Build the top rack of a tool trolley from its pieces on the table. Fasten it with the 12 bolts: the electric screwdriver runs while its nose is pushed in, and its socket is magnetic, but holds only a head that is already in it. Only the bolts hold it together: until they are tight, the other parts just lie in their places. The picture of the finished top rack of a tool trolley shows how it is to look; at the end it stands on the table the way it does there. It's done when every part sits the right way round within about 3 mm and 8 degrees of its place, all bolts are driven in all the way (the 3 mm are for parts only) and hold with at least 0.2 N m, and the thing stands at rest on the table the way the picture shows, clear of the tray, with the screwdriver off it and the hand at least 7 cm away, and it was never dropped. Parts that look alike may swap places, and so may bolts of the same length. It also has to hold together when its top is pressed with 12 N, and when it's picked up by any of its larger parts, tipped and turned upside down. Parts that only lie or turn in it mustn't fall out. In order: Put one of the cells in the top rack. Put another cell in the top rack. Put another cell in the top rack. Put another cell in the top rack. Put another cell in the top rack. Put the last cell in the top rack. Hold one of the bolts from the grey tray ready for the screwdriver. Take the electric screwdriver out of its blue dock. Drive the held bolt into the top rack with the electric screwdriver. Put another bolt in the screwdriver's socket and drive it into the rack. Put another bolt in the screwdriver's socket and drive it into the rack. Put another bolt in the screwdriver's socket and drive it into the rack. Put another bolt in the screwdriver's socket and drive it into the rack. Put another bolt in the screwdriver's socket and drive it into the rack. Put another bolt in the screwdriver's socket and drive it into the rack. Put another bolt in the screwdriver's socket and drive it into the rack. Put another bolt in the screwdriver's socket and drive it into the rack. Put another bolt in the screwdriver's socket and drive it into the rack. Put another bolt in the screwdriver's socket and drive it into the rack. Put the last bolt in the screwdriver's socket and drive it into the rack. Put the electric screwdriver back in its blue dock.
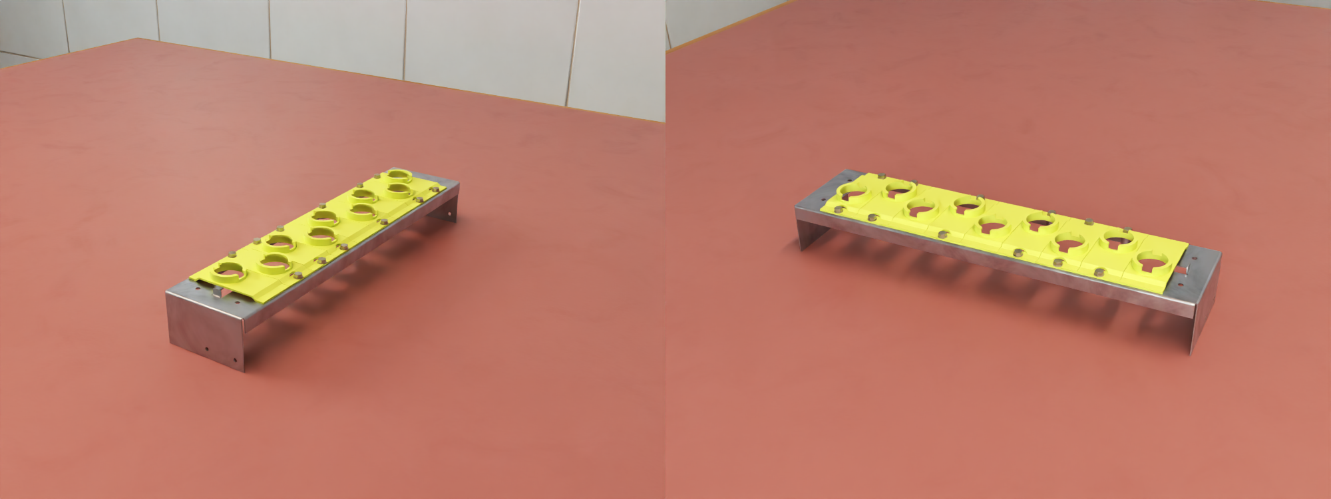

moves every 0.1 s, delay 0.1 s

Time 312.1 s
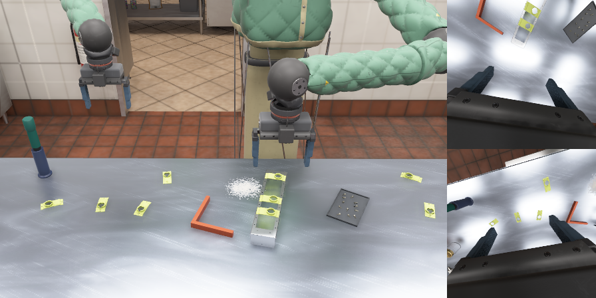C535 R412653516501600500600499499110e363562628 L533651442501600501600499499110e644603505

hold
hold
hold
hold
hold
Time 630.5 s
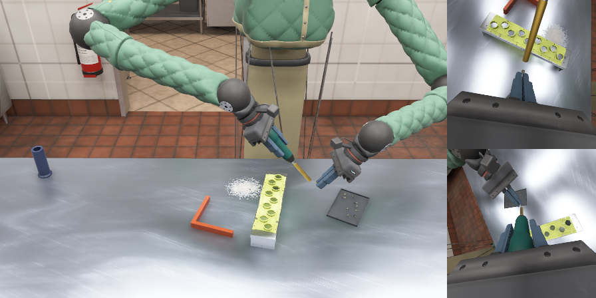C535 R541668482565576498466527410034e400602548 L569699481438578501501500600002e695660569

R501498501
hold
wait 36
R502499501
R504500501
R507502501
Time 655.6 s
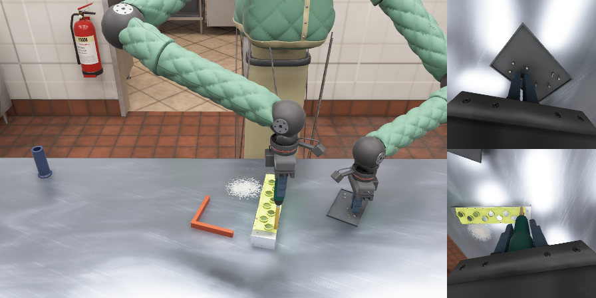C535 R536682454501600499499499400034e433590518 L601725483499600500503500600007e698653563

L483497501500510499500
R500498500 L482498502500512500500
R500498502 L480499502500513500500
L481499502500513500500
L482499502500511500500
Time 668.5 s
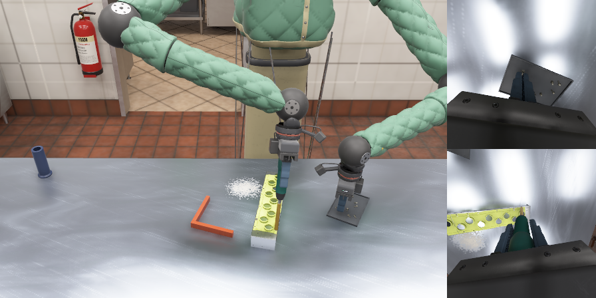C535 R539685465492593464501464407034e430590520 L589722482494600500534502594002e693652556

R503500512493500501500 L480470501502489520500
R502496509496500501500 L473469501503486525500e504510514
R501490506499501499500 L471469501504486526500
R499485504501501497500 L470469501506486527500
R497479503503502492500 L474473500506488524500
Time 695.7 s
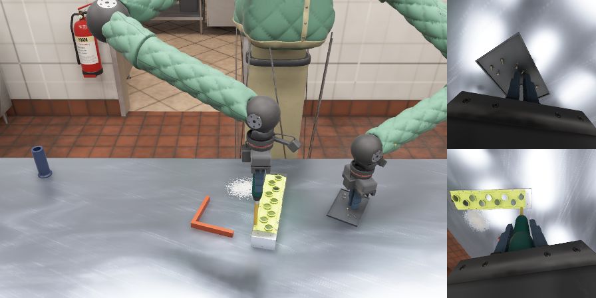C535 R522680456500600499498499400034e421588525 L601726487501600500529500404009e704633550

R501499501
R502499502
R501499503
R500499504
R499499503
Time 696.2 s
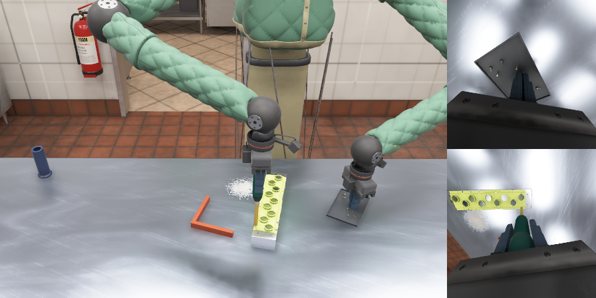C535 R522681456500600499499499400034e421588525 L601726487501600500529500404002e704634550

R498499502
R498499500
hold
hold
R500499500
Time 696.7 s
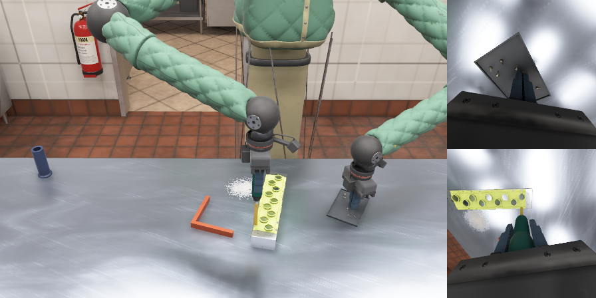C535 R522681456501600499498499400034e421588525 L601726487501600500529500404002e704634550

hold
R501499501499500500500
R501499502
R500500502
R500500501
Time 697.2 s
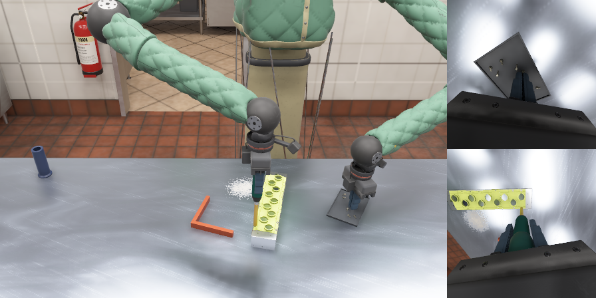C535 R522682456500600499499499400034e421589525 L601726487501600500529500404002e704634550

R500499501
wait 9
R500500501
R500502501
R500503501
R500503501
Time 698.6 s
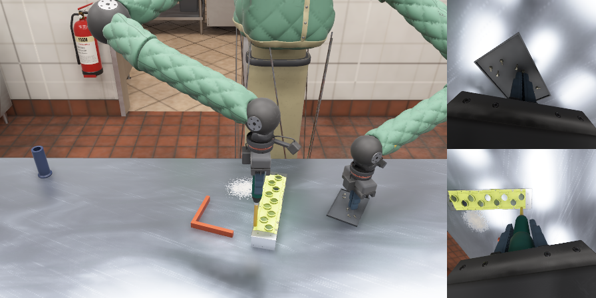C535 R522682456500600499498499400034e422589525 L601726487501600500529500404002e704634550

hold
R499502501
R499502501
hold
R500502501
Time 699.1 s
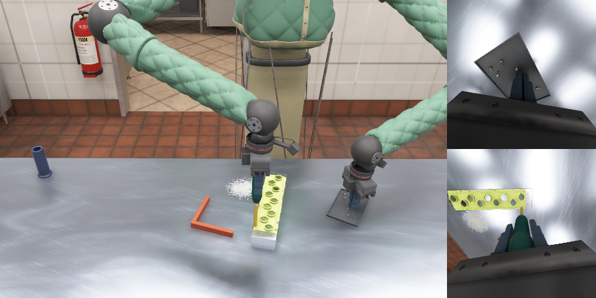C535 R522682456500600499498499400034e422589525 L601726487501600500529500404002e704634550

hold
R500503501
hold
hold
R500502501
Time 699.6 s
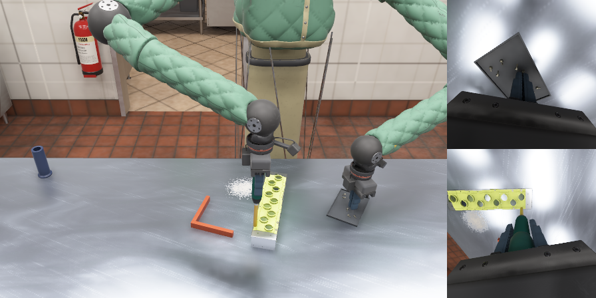C535 R522683456500600499498499400034e422589525 L601726487501600500529500404002e704634550

hold
hold
hold
R500503501
hold
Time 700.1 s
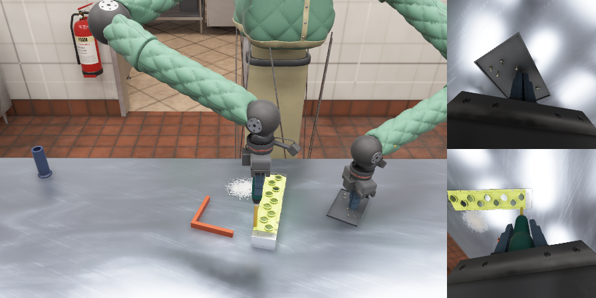C535 R522683456500600499499499400034e422589525 L601726487501600500529500404002e704634550

hold
hold
hold
R500503502
hold
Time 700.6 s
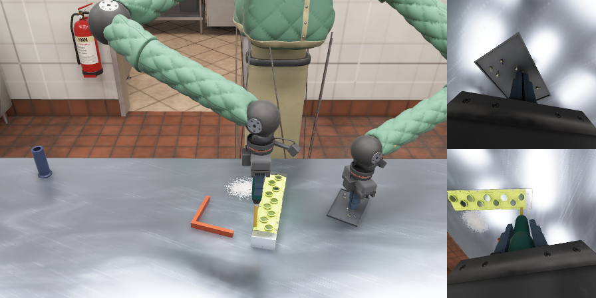C535 R522683456500600499499499400034e422590525 L601726487501600500529500404002e704634550

hold
R500502501
hold
hold
hold
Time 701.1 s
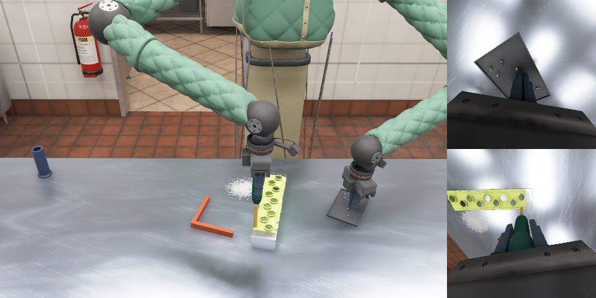C535 R522683456500600499499499400034e422590525 L601726487501600500529500404002e704634550

hold
hold
hold
hold
hold
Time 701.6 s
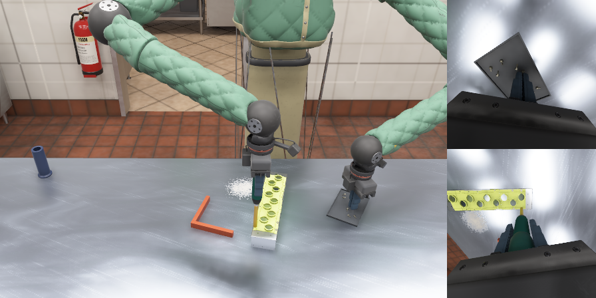C535 R522683456500600499499499400034e422590525 L601726487501600500529500404002e704634550

hold
hold
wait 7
R500501501 L499497501
R501500502498500500500 L499494501500499500500
R501500505496500500500 L498490500500496501500
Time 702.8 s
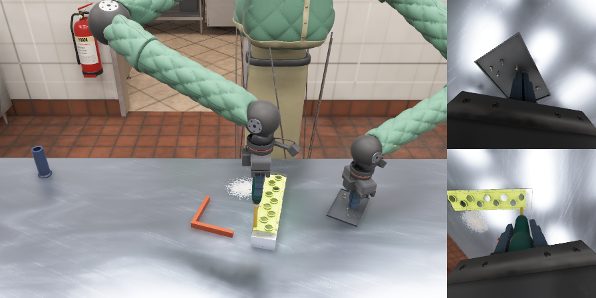C535 R522683456500600499499499400034e422590525 L601726487501600500529500404002e704634550

R502500509494500501500 L497486500500491502500e500498498
R503500512491500501500 L493483501500484504500
R503500515489500502500 L490483501501477506500
R502502517488500502500 L488485500502470507500
R502503517487500502500e498503502 L488488499503466508500
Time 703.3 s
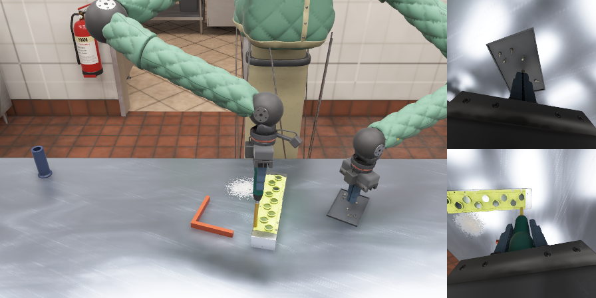C535 R523683462496598481499481402034e419589527 L598719487493600500558505419002e706634553

R502504518487500503500 L487488499504464508500
R503504517488500503500 L487489499505464508500e496511506
R503504516489500502500 L486488498506464508500
R503502514492500502500 L485489498507464509500
R502498511495500501500 L485490499509465509500
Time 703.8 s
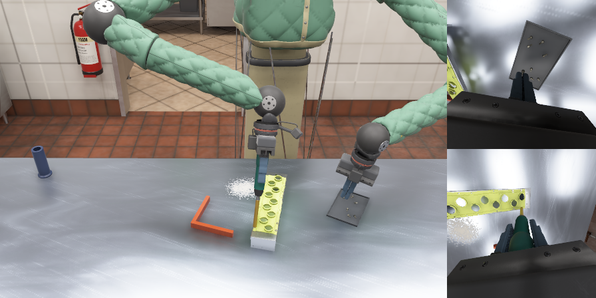C535 R525685469491591459501459409034e417591529 L591713486478597501593522471002e706640558

R501493508498500500500 L485490499510465508500
R500487504500500498500 L485490498511464508500
R501482503502501494500 L485490498511466508500e491514505
R502477503504503490500 L486491499512466508500
R504476504506504486500 L486490498513466508500
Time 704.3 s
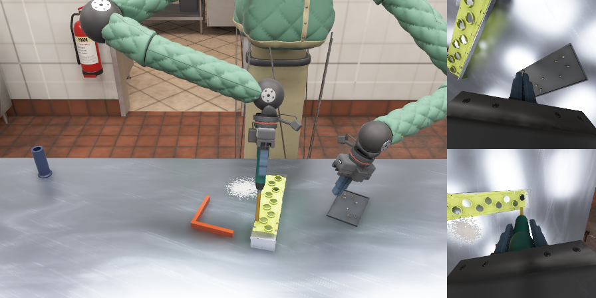C535 R526679472497592461496460408034e413589531 L583708484463593501587534535002e703647562

R506477506508504483500 L485491498515466509500
R508480508509505481500 L485490497516467509500
R510483509510506480500 L485490498517467508500e488515504
R512486509510506480500 L486489499517468508500
R513489509511505480500e491507510 L485488498519469508500
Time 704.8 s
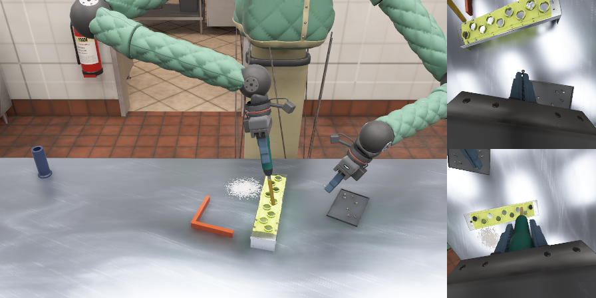C535 R530671475521594473479478405034e406589538 L577704483450587501550528582002e700654566

R513492509511505481500 L486490499519471508500
R513494509512505481500 L488491499517474507500
R514495509512505482500 L490491499514479506500
R514496510512505482500 L493493500511485505500
R513497509511504484500 L497496500506491503500
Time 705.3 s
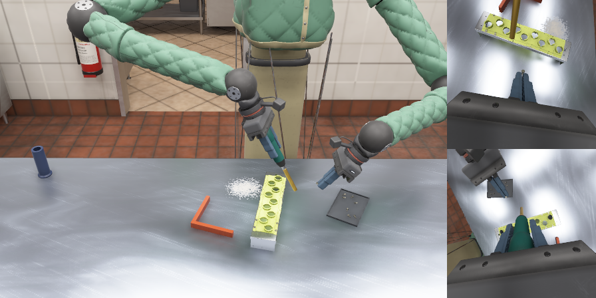C535 R537668479552585490467509406034e400596545 L570700481439579501504502600002e694662569

R512499508510504486500 L499498501
R510499506508503489500
R507499505505501493500 L501499501500500500500
R504498503503501496500 L501499501
hold
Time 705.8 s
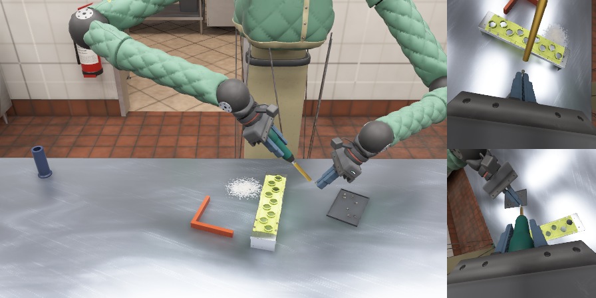C535 R541668482565576498466527410034e400601548 L570700481438578500500500600002e694662570

R501498502500500500500
hold
hold
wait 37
R502498501
R504500501
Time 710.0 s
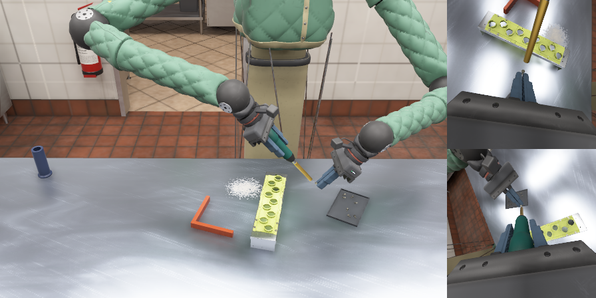C535 R541668482565576498466527410034e400601548 L570700481438578500501500600002e694663570

R507502500
R508504500
R508504500
R506503501e509502493 L501497501
R505503502
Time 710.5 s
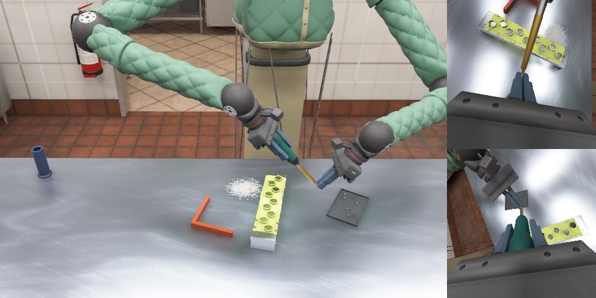C535 R545671481565576498466527410034e402603546 L570700481438578500501500600002e694662570

R505502502
R506505502 L499499502
R505503501
R505502501
hold
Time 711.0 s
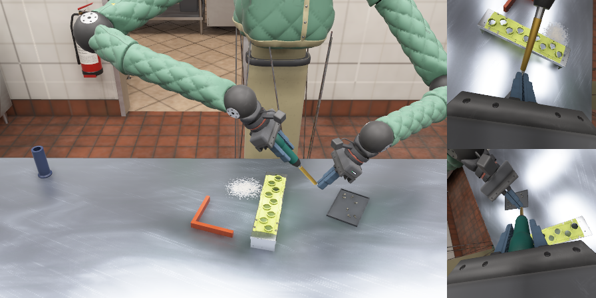C535 R546672481565576498466527410034e403603545 L570700481438579500501500600001e694661570

R503500502
R501499502499500500500
R500498502495495500500
R499498501486485500500
R500499502478475500500
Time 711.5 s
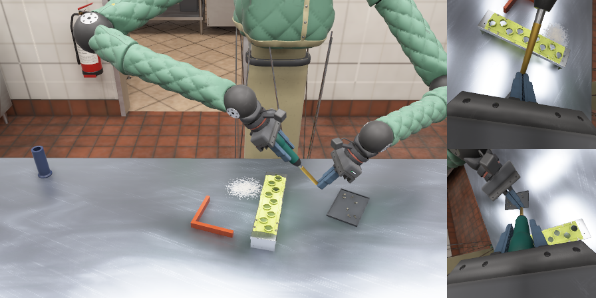C535 R546672482566575498471523407034e403603545 L570700481438578500500500600002e694662570

R500499502472468501500
R500499502470467501500
R500498502473470501500e503503497
R500497502480478500500
R499496501488487500500
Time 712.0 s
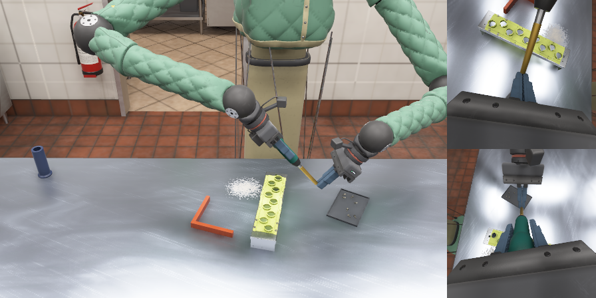C535 R546672482566575498526475407034e403605546 L570700481438578500500500600002e694662570

hold
R499496501499499501500
hold
hold
hold
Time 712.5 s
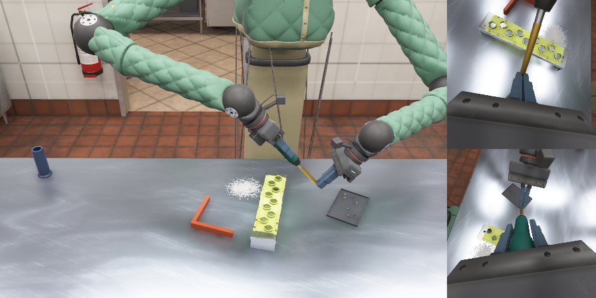C535 R545672482566575499530472409034e402605546 L570699481437578500501500600002e694662570

hold
hold
hold
hold
hold
hold
R500498501
hold
R501499501 L501499501
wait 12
L500499501500500500515
L500499501500500500508
hold
hold
R500497501 L502498501
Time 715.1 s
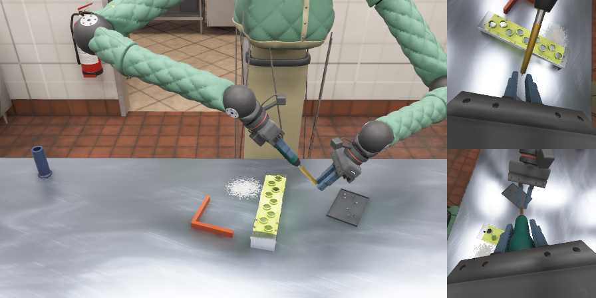C535 R546672482566575498530472409034e403605546 L570700481438578500501500600010e694662570

R499496501 L504496501
R498495502 L508497502
R497494504501501502500 L513499504500500499500
R497493507502503506500 L521505507501499496500
R498493510503505510500 L531512510502498491500e514489502
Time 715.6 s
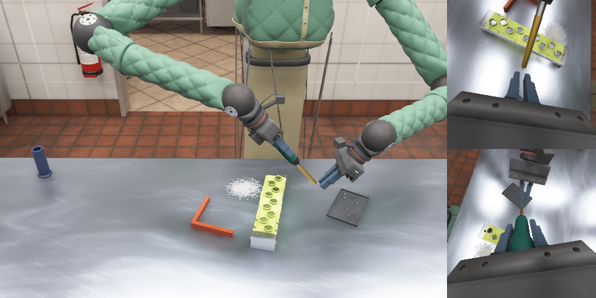C535 R545671482565576499530473409034e402604546 L572699482438579500501500600010e696661571

R500494514504507513500 L540520513502496484500
R503496518505508516500 L547526514503494476500
R505498520506509518500 L549530516503492472500
R505499520506510518500e523486474 L548530515502491470500
R505500519504510518500 L542528513501492473500
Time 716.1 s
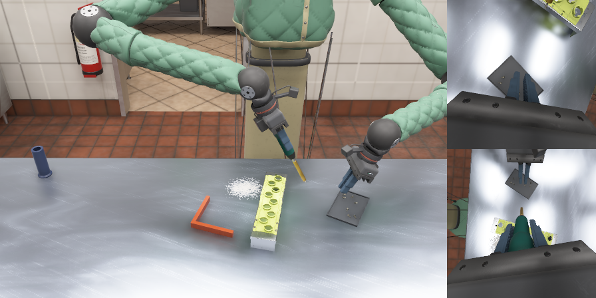C535 R545669490545589498523486404034e406597540 L592710488465594500492497600010e705655573

R505502520503510518500 L533524509501494478500
R506505520503510518500 L523519507501496484500
R507507519503510517500 L513511504500498491500
R507509516502509515500 L505504502500499496500
R505510513501508513500 L501501502
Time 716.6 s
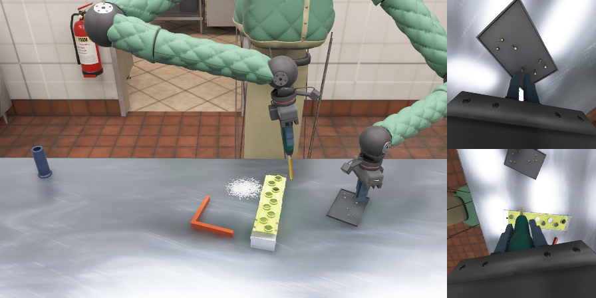C535 R547672499515599498507497400034e419592528 L608722492498600500481500598010e705654573

R502509509500506509500
R499506507500503505500
R498503505 L499498501
hold
hold
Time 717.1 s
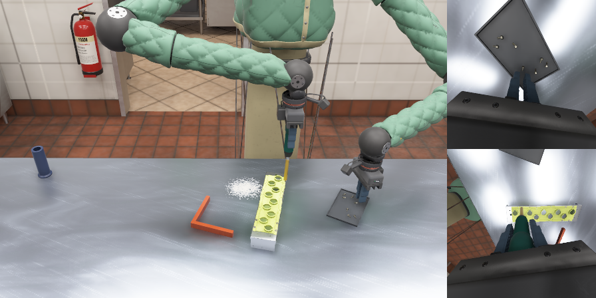C535 R549677503500600498499498400034e427593522 L608723492499600500481500598010e705654573

hold
hold
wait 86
R499500501 L499499501500499500500e496500495
R498502500 L498501500500497500500
R498504499 L497503500500496500500
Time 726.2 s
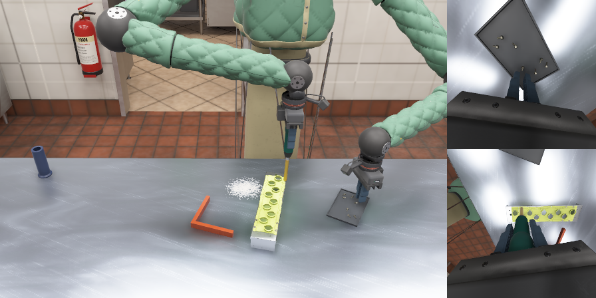C535 R549678502501600499499499400034e427594522 L608723492499600500479500598010e705654572

R498505499 L496506501500495500500
R498504499 L497505501
R498502499 L498504501
R499501499 L499502500
L499502500499500500490
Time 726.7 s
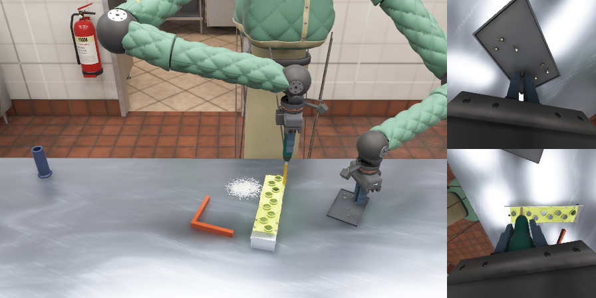C535 R548680501501600499499499400034e427595523 L607726492499600500475500597010e704656573

R501499501
R501498502
R501499503
R499499503
R497498502
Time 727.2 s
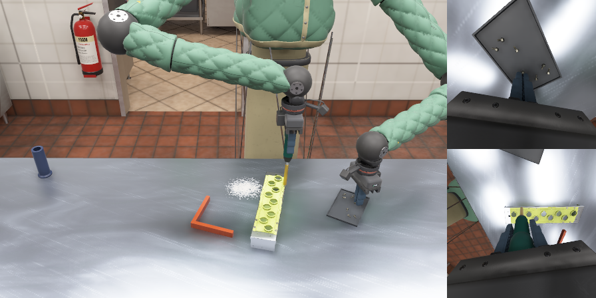C535 R549681502500600498499498400034e428595522 L607726492499600499475500597002e703656573

hold
R498499501500500500500
R499499500
hold
R500499500
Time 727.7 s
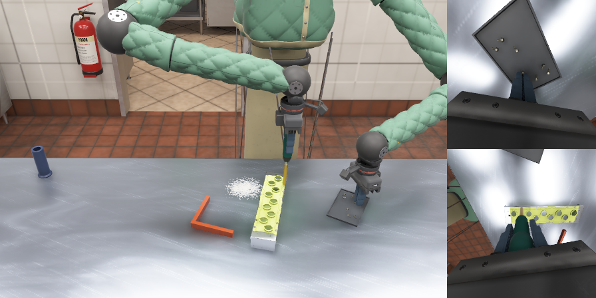C535 R548681502501600499499499400034e427595523 L607726492499600499475500597002e703656573

R500499501
hold
R499500502
hold
hold
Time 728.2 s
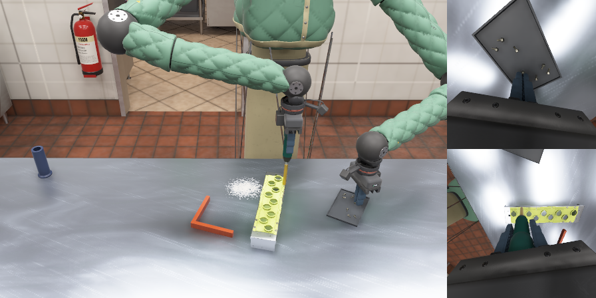C535 R548681502501600498499498400034e427595523 L607726492499600499475500597002e703656573

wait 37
R499498502
R499497502
R499497501
R499497502e503498498
R500498503
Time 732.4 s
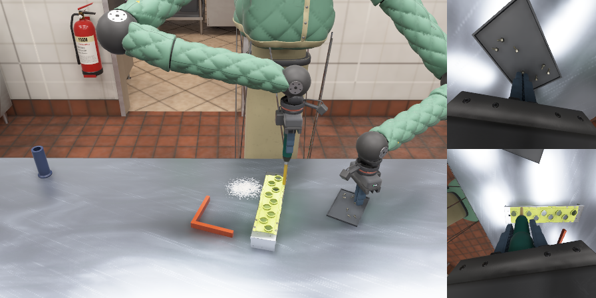C535 R548680502501600498499498400034e427595523 L607726492499600499475500597002e703656573

R500499503
R498499502
R497498501
R498498500
R499499499
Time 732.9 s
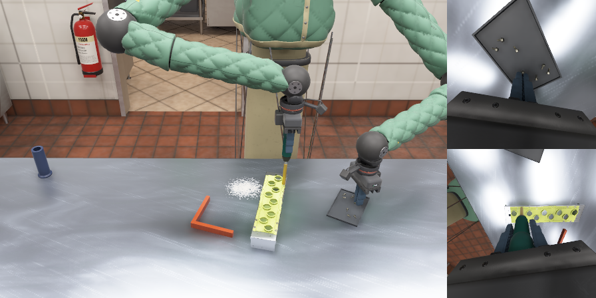C535 R548681502501600498499498400034e427595523 L607726492499600499475500597002e703656573

R500499499
R501499500
R501499501
R500499502 L500498501
R499499503
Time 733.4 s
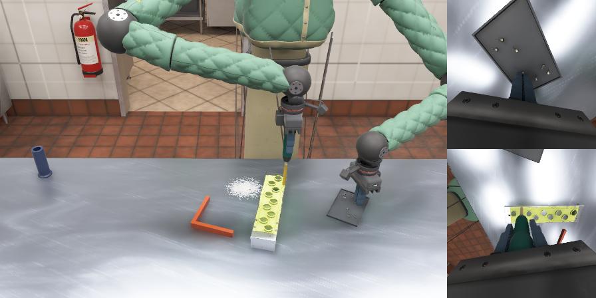C535 R548681502500600498499498400034e427595523 L607726492499600499475500597002e703656573

hold
R498499502
R499499501
hold
R500499502
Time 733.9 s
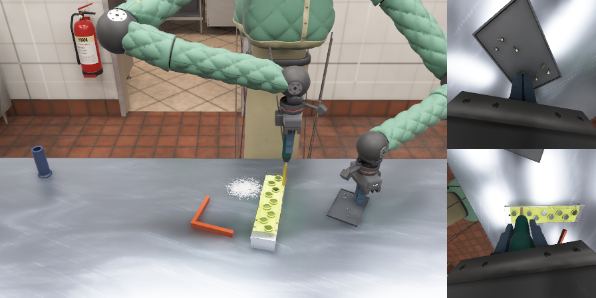C535 R548681502501600498499498400034e427595523 L607726492499600499475500597002e703656573

hold
hold
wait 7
R500498500
R500500500
hold
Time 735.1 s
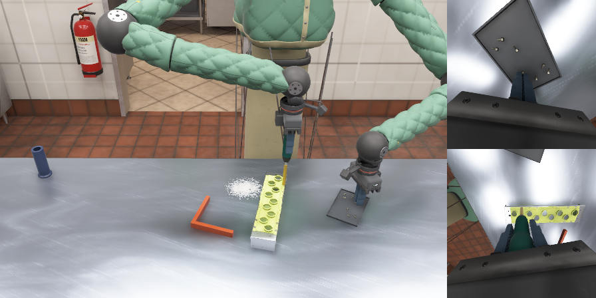C535 R548681502501600498499498400034e427595523 L607726492499600499475500597002e703656573

R500499502
R499499502
R498499502
hold
R498499501
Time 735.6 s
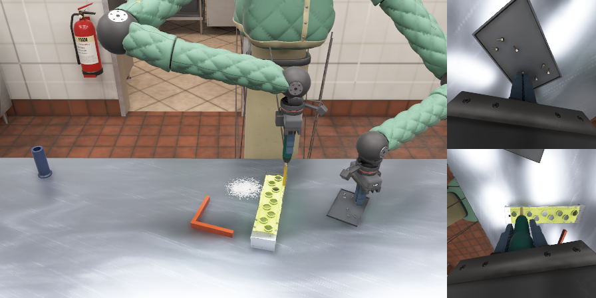C535 R548682502501600498499498400034e427595523 L607726492499600499475500597002e703656573

R499499500
R500499500
hold
R500499501
hold
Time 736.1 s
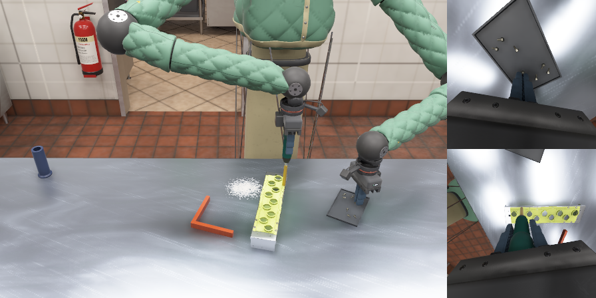C535 R548682502500600499499499400034e427595523 L607726492499600499475500597002e703656573

R500499502
hold
R499499501
hold
hold
hold
